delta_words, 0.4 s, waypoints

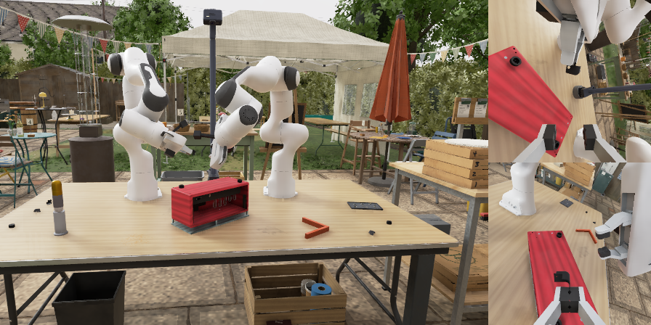R -218 224 1332, 86 47 17, 35 -33 -88, 1. L -119 212 1307, -48 54 69, 6 -77 64, 31. Camera 1281, 0 19 98, 100 -2 0

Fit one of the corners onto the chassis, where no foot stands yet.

R right 16 down 1 away 3 tipnear 1 tipright 1 close 1 L left 28 up 5 near 5 tipnear 1 cw 5 tipleft 11
